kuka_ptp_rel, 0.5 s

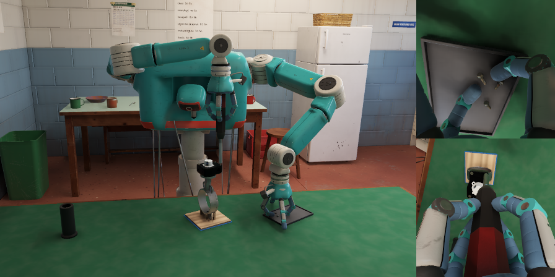R joints 99 14 -65 77 95 -98 99, 407 69 346, 1 2 -100, 97 -25 0, 21, tips 0 -17 123, 18 0 122, 0 18 123, -16 0 123. L joints 69 52 -105 98 -106 51 -26, 409 269 2, 1 1 -100, -5 -100 -1, 19, tips 0 17 111, 96 0 108, 0 -16 111, -95 0 110. Torso joints 490. Base. Camera 1522 -62 587, -96 8 -27, 8 100 1

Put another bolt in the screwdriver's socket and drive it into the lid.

R: PTP_REL {A1 -0.83, A2 -0.42, A3 -0.62, A4 -0.09, A5 -0.77, A6 0.74, A7 -0.12}
R: GRIP(6.2)
R: SET_thumb({thumb_x 0.0, thumb_y 0.0, thumb_z -0.9})
R: SET_ring({ring_x -1.0, ring_y 0.0, ring_z 0.0})
L: PTP_REL {A1 0.00, A2 -0.02, A3 0.01, A4 -0.08, A5 0.08, A6 0.00, A7 -0.10}
L: GRIP(22.6)
L: SET_thumb({thumb_x 0.0, thumb_y -1.0, thumb_z 0.0})
